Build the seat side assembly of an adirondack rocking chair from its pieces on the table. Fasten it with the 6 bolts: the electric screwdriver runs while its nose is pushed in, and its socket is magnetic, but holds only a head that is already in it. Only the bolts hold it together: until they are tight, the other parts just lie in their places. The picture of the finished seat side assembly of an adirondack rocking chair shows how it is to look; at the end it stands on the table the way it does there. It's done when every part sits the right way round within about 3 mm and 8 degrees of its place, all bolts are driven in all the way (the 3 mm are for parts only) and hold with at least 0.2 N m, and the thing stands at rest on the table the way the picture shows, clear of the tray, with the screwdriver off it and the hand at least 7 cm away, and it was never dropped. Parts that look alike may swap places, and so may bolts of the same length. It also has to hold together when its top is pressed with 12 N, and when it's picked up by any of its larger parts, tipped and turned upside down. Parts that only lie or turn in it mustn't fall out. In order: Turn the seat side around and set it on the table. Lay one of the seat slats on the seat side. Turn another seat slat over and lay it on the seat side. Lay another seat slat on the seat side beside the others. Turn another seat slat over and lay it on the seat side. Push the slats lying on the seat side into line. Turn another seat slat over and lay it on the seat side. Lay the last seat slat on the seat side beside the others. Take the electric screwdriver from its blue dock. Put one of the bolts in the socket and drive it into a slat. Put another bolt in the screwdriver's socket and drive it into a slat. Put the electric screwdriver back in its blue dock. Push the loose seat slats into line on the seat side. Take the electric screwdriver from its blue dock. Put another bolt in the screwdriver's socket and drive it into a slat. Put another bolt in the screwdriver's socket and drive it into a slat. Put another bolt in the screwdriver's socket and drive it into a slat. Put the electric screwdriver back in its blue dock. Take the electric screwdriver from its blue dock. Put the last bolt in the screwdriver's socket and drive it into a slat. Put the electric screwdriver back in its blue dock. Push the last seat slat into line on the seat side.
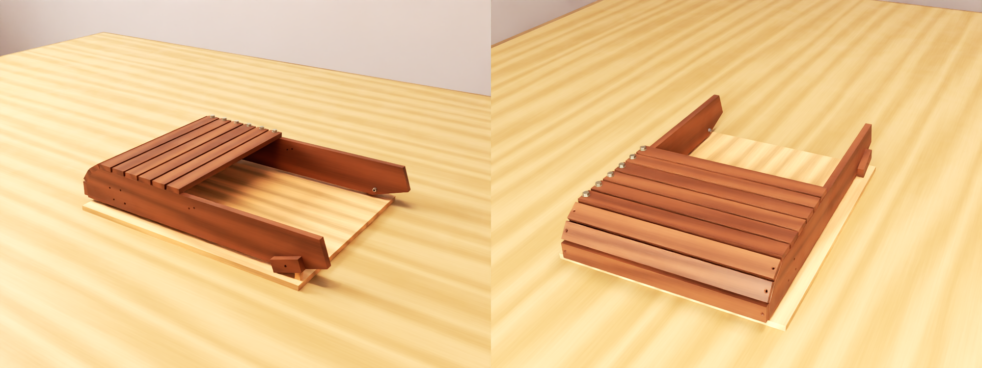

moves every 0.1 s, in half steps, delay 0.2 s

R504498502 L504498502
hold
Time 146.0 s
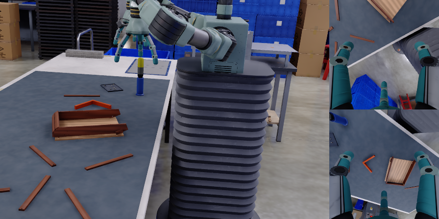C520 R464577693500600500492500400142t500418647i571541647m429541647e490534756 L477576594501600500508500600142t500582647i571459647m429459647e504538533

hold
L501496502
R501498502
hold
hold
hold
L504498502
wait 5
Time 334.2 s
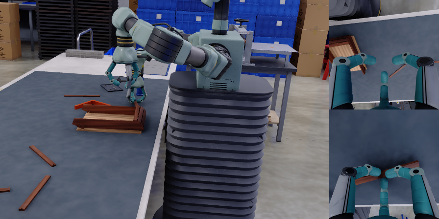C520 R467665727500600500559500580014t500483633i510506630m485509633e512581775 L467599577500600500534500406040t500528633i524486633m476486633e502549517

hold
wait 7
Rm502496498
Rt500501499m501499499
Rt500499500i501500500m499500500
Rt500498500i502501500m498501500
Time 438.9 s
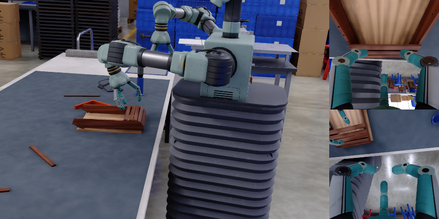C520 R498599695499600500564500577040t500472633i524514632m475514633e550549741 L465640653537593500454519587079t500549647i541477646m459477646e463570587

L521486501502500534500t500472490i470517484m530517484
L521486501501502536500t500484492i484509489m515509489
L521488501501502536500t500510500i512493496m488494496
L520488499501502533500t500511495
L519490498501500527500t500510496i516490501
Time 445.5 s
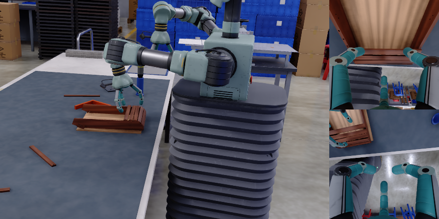C520 R497599695499600500564500577040t500472633i524514632m475514633e550549741 L464645654530596499453515587099t500557646i550471646m450471647e463571587

L509522495
L509512495
L510504497
L510500497
L509500498
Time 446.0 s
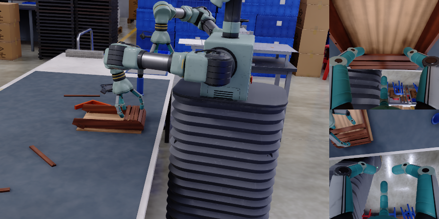C520 R498599695499600500564500577040t500472633i524514632m475514633e550549741 L466650653530595499452516587100t500558647i550471646m450471647e463574587

L506498498
hold
L503496497
L500492497
L497486497
L495478497
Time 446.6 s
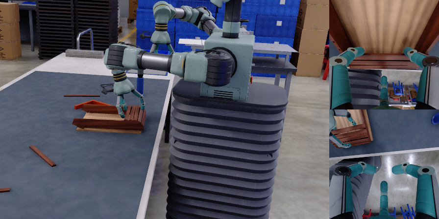C520 R498599695499600500564500577040t500472633i524514632m475514633e550549741 L467650653530596499452515587100t500558647i550471646m450471647e463574587

L495468497
L497460497t500494500i495503500m504503500
L500454497501500504500
L509454498500500513500t500489500i491505500m509505500
L520454499501502530500t500497500i494503500m506503500
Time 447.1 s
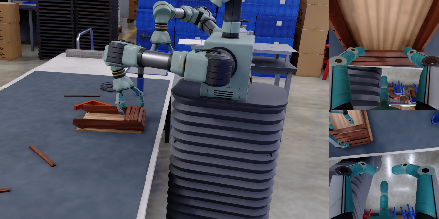C520 R498599695499600500564500577040t500472633i524514632m475514633e550549741 L466644653529596499452515587093t500554647i547473646m452473647e463570586

L530460499501502543500t500489499i484509498m516509498
L531466500501502546500t500476494i470518491m530518491
L528476500503500539500t500465489i460523482m540523482
L518486501502500524500t500470488i467519481m533519481
L510492500t500512501i513493500m487492500
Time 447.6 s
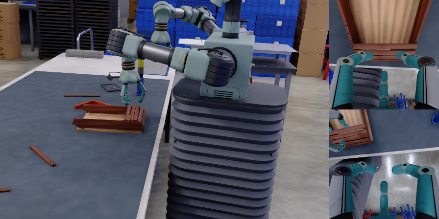C520 R498599695499600500564501577040t500472633i524514632m475514633e550549741 L469637654506600499451503587030t500528642i518490640m482490640e464559586

Lt500515502i518490500m483490500
Lt500511495
Lt500499492
hold
Lt500499498
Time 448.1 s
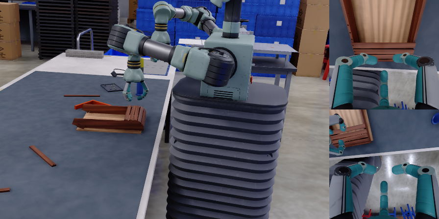C520 R497599695499600500564500577040t500472633i524514632m475514633e550549741 L470637654500600500451500587039t500528634i524487633m477487633e464557587

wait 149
L501498494
L494498487500498500500
L486498473500494500500
L473498450500490500500
L458498426500484500500
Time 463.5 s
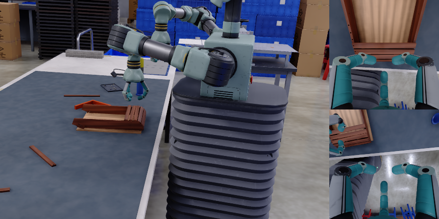C520 R498599695499600500564501577040t500472633i524514632m475514633e550549741 L469637653500600500450501587039t500528632i525486633m476486633e464557585

L445500403500480500500
L438502388500476500500
L434504381500474500500
L433504376500472500500
L432502375500472500500
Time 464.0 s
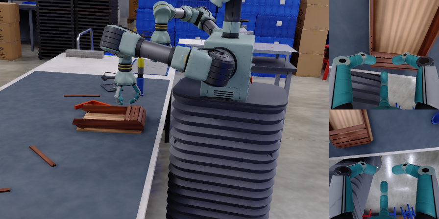C520 R498599695499600500564500577040t500472633i524514632m475514633e550549741 L459637635500600500439500579039t500528632i525486633m476486633e459557568

L432502375500472500500
L434504374500472500500
L435508372498472501500
L432506372498472501500
L429504375498472501500
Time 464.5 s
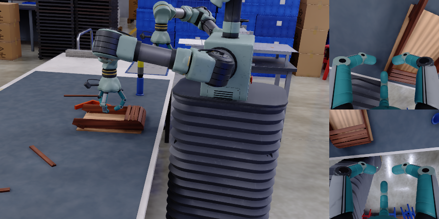C520 R498599695499600500564501577040t500472633i524514632m475514633e550549742 L445638611500600500425500566039t500528632i525486633m476486633e458557545

L429504375500472500500
L429504375500474500500
L431506373500474500500e520506422
L430504372500472500500
L427502371500472500500
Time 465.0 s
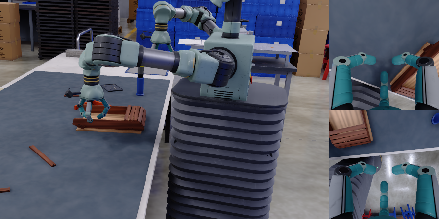C520 R498599695499600500564500577040t500472633i524514632m475514633e550549742 L432640586500600500414500551039t500528632i525486633m476486633e461558526

L424500371500472500500
L425500373498472501500
L428500373498472501500
L429498375498472501500
L433496376500474500500
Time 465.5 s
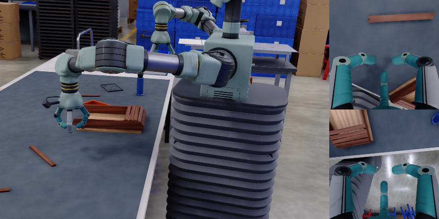C520 R498599695499600500564500577040t500472633i524514632m475514633e550549742 L417641562501600500406500534039t500528632i525486633m476486633e465560514

L440498384500476500500
L447500396498478501500
L459502417498482501500
L471502441498486501500
L482500465
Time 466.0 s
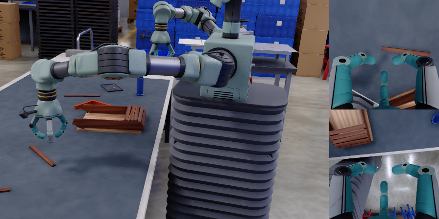C520 R497599695499600500564500577040t500472633i524514632m475514633e550549741 L405641540501600500402501518039t500528632i525486633m476486633e466563510

hold
hold
hold
hold
hold
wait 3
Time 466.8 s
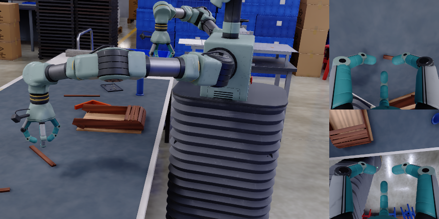C520 R497599695499600500564500577040t500472633i524514632m475514633e550549741 L402641535500600500401500514039t500528632i525486633m476486633e466564510

B500500499
B500500490
B500499473
B501499455
B501499446
B501499448
B500499461
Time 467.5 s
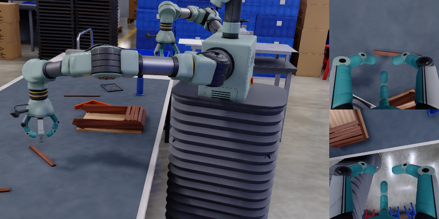C520 R507599702499600500572500570040t500472633i524514632m475514633e564549743 L396641553500600500403500525039t500528632i525486633m476486633e457564522

B500499480
hold
hold
hold
hold
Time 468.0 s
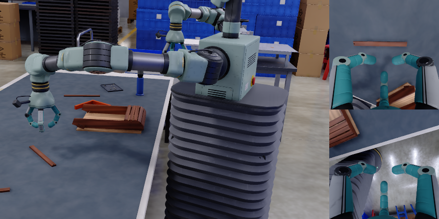C520 R515599707499600500577501564040t500472633i524514632m475514633e575549744 L393641566500600500405500532039t500528632i525486633m476486633e452564531

hold
hold
hold
hold
hold
hold
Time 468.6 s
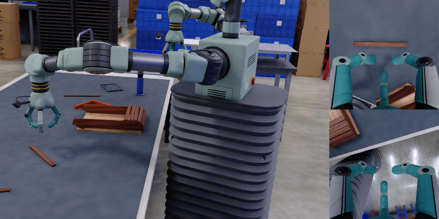C520 R515599707499600500577500564040t500472633i524514632m475514633e575549744 L393641566500600500405500531039t500528632i525486633m476486633e452564530

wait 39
L505502496
L505510491
L505524481
L503540469500502500500
L506554459
L508566455
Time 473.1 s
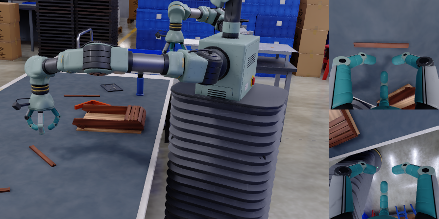C520 R515599707499600500577500564040t500472633i524514632m475514633e575549744 L394645564500600500405500532039t500528632i525486633m476486633e452566529

L509572457500502500500
L508574465
L505568475
L506564485
L505552493
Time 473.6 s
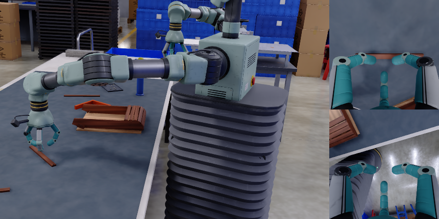C520 R515599707499600500577500564040t500472633i524514632m475514633e575549744 L394659556501600500406501533039t500528632i525486633m476486633e453574526

L507538499
L504524502
L504512502
L501506502
hold
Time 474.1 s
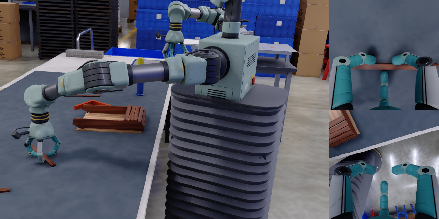C520 R515599707499600500577500564040t500472633i524514632m475514633e575549744 L395667556501600500406501533039t500528632i525486633m476486633e453579527

Lt500495500i495502500m504503500
hold
hold
Lt500501500i499501500m501501500
Lt500499499i497502498m504502498
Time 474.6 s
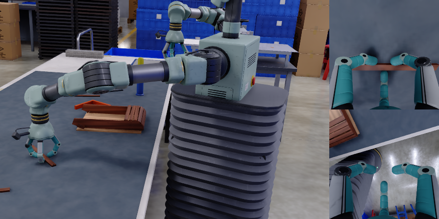C520 R515599707499600500577500564040t500472633i524514632m475514633e575549744 L395667556500600500406500533031t500523632i520488632m480489632e453579527

Lt500498499i497502498
L504498499
L504494499t500498500i498501499m502501499
Li498501500m502501500
Lt500498500
Li498501500m502501500
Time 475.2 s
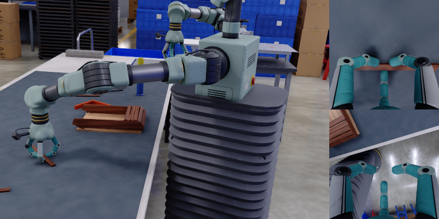C520 R515599707499600500577500564040t500472633i524514632m475514633e575549744 L395667556501600500406501533025t500521631i517490630m483490631e453579527

Lt500498500i497501500
Lm503502499
Lt500498500
Li497501499m504502499
Lt500498499
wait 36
R495494497497498503500 L503490500
R487490493489498506500 L503480503
R472480484476494512500 L504456505
